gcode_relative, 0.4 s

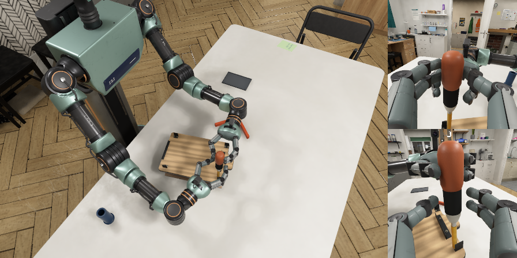R 654 -139 211, 19 98 -1, 98 -19 1, 44, tips 0 -31 145, 12 30 146, -12 30 147. L 655 -127 257, 15 -99 0, -99 -15 0, 27, tips 0 22 145, 12 -22 146, -12 -22 146. Base. Camera 829 -524 1088, -32 46 -83, 86 51 -5

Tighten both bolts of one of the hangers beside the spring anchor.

T1 G91 G1 X0.1 Y0.6 Z-3.3 A0.0 B0.0 C0.0 S33.5
T1 M100 (thumb) 0.0 4.1 0.0
T1 M100 (index) 0.0 -5.9 0.1
T1 M100 (middle) 0.0 -6.2 0.1
T2 G91 G1 X-0.5 Y-0.8 Z-2.7 A0.0 B0.0 C0.0 S12.5
